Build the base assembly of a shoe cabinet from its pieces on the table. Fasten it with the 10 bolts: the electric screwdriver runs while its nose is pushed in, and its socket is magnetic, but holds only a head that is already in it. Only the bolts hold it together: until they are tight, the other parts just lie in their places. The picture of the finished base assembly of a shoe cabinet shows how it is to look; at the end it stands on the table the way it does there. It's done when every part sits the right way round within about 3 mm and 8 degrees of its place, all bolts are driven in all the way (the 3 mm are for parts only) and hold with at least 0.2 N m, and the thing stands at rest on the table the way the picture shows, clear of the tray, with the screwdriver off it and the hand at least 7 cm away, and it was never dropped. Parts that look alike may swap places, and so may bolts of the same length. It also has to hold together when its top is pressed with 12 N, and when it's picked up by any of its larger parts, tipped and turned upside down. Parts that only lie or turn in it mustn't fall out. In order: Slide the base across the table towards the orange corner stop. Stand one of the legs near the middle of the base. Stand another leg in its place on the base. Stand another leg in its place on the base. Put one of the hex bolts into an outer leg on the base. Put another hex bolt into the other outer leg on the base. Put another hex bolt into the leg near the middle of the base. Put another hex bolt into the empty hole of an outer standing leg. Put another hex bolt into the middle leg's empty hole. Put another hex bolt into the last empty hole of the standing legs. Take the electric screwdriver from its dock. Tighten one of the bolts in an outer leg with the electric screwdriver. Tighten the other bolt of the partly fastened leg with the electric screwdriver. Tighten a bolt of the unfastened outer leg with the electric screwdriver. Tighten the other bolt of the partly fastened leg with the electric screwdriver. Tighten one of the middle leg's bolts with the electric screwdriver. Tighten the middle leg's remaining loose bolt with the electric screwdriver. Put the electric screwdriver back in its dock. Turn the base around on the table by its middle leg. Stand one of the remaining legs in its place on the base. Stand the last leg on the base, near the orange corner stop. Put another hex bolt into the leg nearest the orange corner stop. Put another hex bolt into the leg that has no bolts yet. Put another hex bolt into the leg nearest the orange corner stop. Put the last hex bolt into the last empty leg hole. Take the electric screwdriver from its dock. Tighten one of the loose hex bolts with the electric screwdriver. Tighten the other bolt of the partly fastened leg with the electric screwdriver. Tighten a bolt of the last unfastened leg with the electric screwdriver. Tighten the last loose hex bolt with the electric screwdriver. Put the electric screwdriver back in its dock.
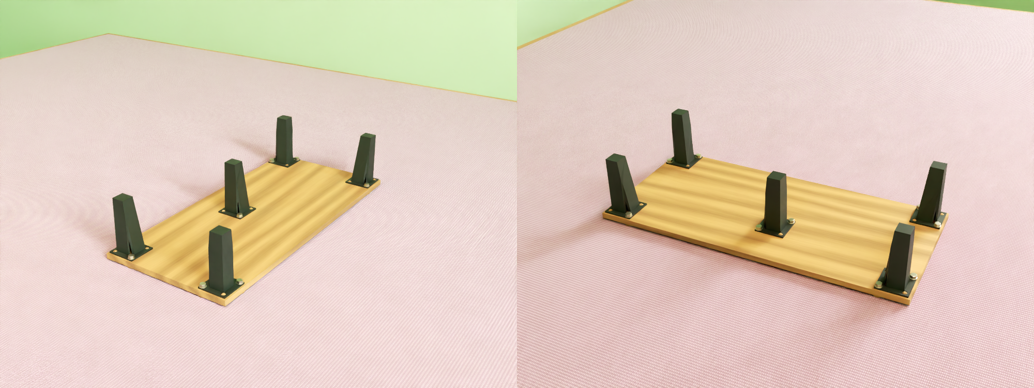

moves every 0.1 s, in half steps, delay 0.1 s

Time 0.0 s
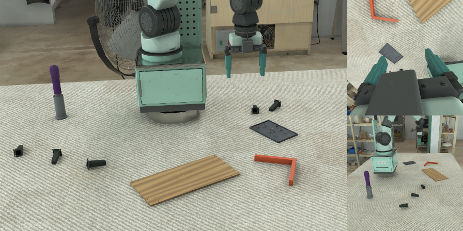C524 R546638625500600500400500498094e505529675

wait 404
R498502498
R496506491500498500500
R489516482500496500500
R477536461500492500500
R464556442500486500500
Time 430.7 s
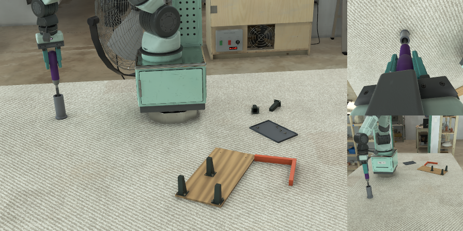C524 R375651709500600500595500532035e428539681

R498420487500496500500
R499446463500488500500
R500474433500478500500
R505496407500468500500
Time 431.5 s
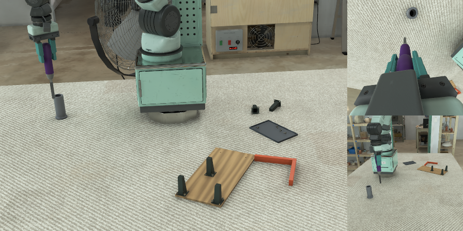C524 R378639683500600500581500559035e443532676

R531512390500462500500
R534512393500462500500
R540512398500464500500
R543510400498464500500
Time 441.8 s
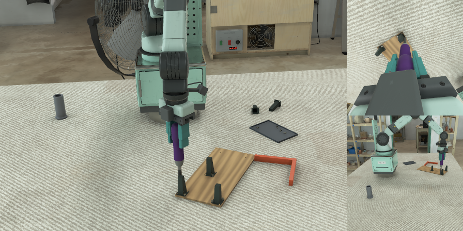C524 R491665568501600500432500573035e494558633

R500506502
R500508502500498500500
R500508502
hold
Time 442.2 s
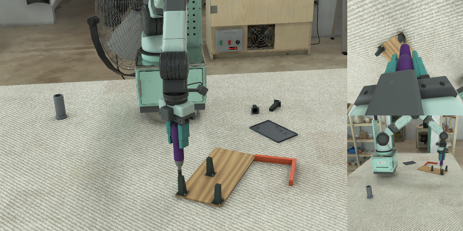C524 R491666568501600500432501573035e494558633

R500508500
hold
R500508502
R500508502
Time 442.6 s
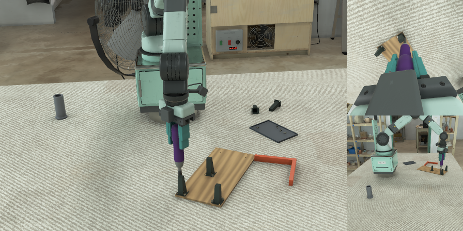C524 R492666568501600500431501573035e494558633

hold
R500508502
hold
hold
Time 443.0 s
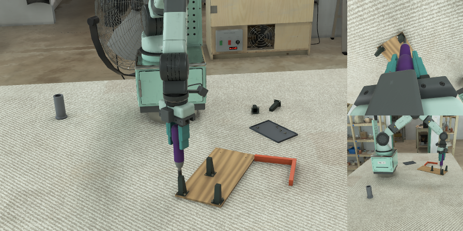C524 R491667568501600499431501573035e494558633

hold
hold
hold
hold
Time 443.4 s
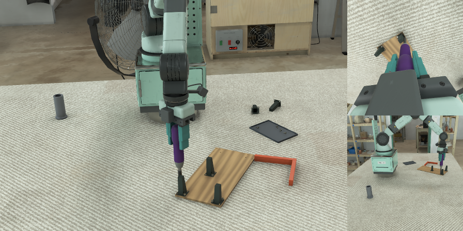C524 R491667568501600499431501573035e494558633

hold
hold
hold
hold
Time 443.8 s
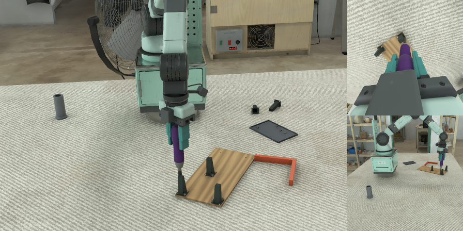C524 R491667568501600499431501573035e494558633

hold
hold
hold
hold
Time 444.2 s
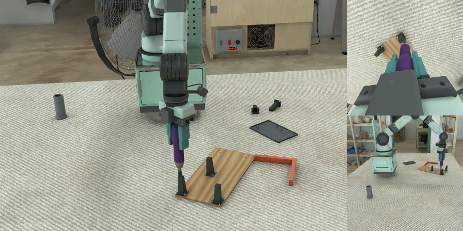C524 R491667568501600499431501573035e494558633

R500506502
R500508502
R500510502
R500510502
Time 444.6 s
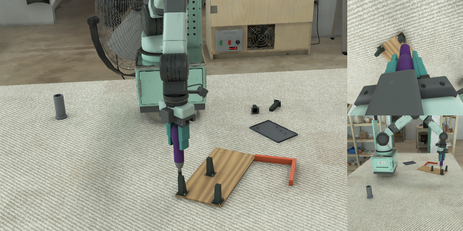C524 R491667568501600499431501573035e494558633

hold
R500508502
hold
R500510502
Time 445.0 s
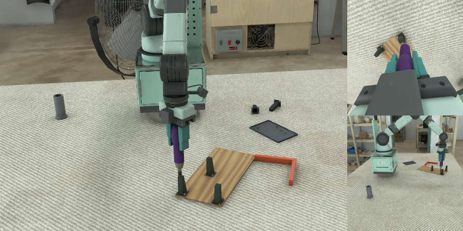C524 R491667568501600499431501573035e494559633

hold
hold
R500508502
hold
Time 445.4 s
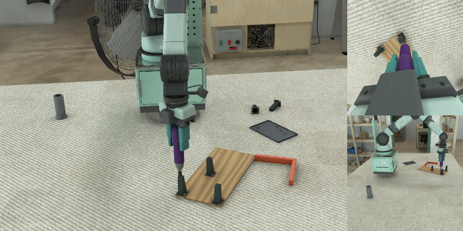C524 R492668568501600499431501572035e494559633

hold
hold
hold
hold
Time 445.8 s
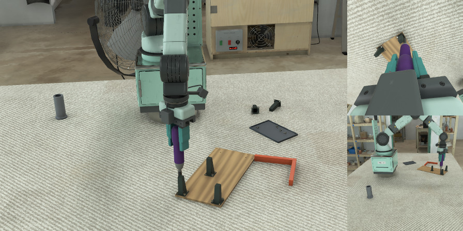C524 R492668568501600499431501573035e494559633

hold
hold
hold
hold
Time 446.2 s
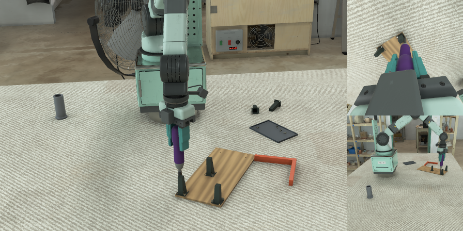C524 R492668568501600499431501573035e494559633

hold
hold
R500506502
R500500502
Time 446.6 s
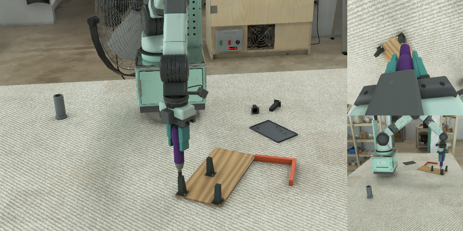C524 R492668568501600499431501573035e494559633

R507496507497502506500
R522500522487502516500
R535504533479500525500
R538508538476500528500
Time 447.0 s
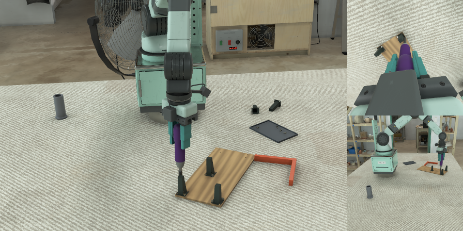C524 R493667570496600495432501573035e499556636

R538512538476500528500
R535514539477500526500
R529510532482500521500
R517500517490500512500
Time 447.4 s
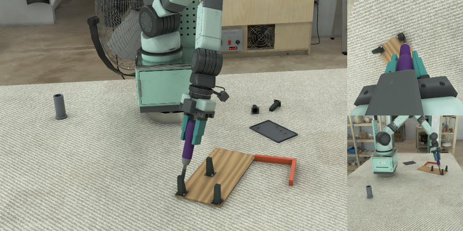C524 R501669577474593475431501573035e522555648

R505490507497502506500
R499482504
R497482504
R498488502
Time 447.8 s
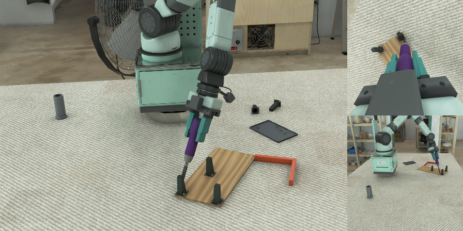C524 R503668580469590471432500573035e529556653

hold
hold
hold
R502498500
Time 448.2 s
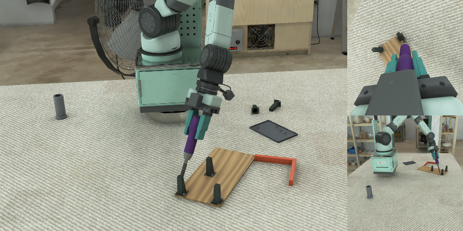C524 R502667580469590471432500573035e528555654

hold
hold
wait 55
R500496500
R499488504
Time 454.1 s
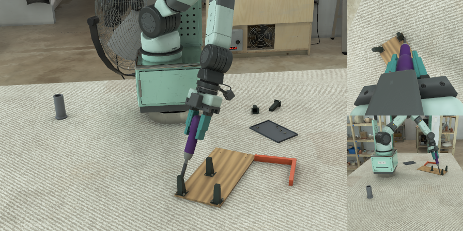C524 R502667580469590471432500573035e528555654

R499472508
R495448513502500498500
R490430510505500495500
R484424489512500490500
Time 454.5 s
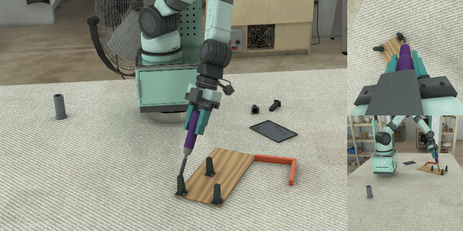C524 R502661582469591471432500573035e527551657

R483432462519500483500
R486448436522500478500
R489470421523500474500
R484496410524500472500
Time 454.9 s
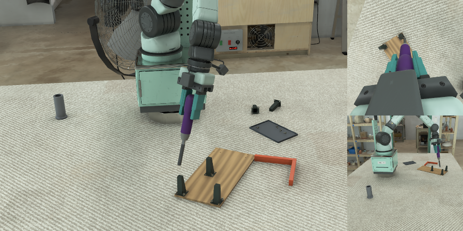C524 R500649577477595481432499573035e513545653

R482520413521500473500
R480546433516500479500
R481560458511500486500
R486562487505500493500
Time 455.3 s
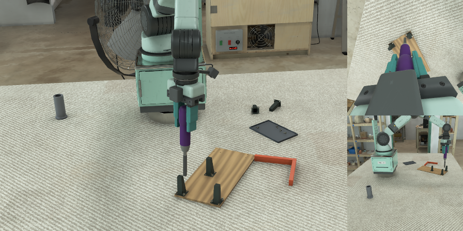C524 R496651559497600498431500573035e500558635

R491552504
R494534509
R497516507
hold
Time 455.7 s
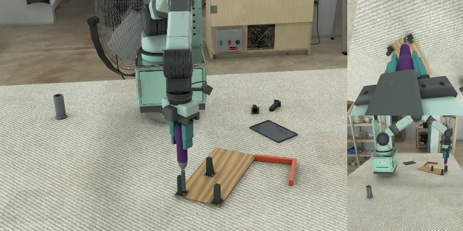C524 R494662558500600500432500573035e497564630

R500500500
hold
hold
hold
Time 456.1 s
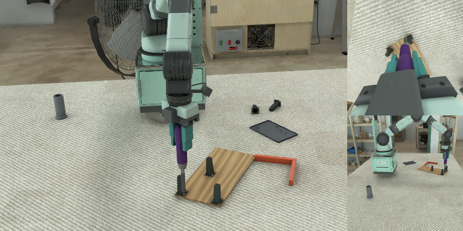C524 R494662558500600500431500573035e497564630

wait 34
R500500502
R501502506
R502504509
R502504511
R500504508
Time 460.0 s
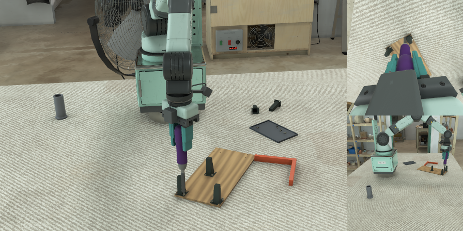C524 R494663559500600500431500573035e497564630

R499506504
R500506500
R498506500
R500504500
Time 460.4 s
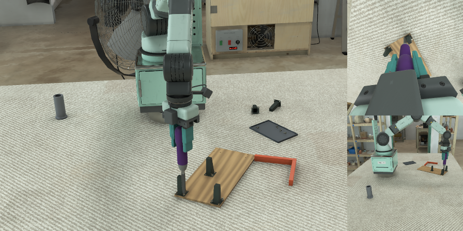C524 R494665560500600500431500573035e498564630

hold
R500502500
hold
R500498500
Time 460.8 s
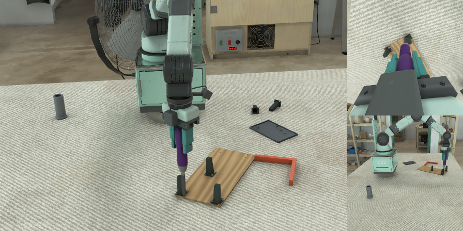C524 R494666560500600500431500573035e498564630

hold
hold
hold
hold
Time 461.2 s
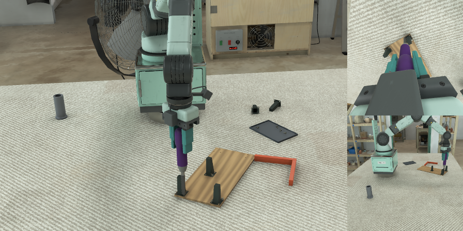C524 R494666560500600500432500573035e498564630

hold
hold
hold
hold
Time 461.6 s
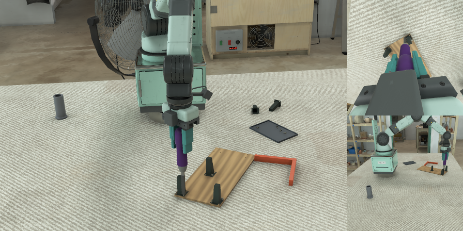C524 R494666560500600500431500573035e498564630

hold
hold
hold
hold
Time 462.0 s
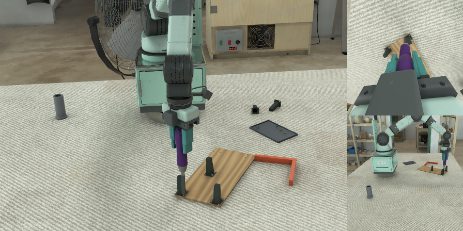C524 R494666560500600500431500573035e498564630

hold
hold
R500500500
R500502500
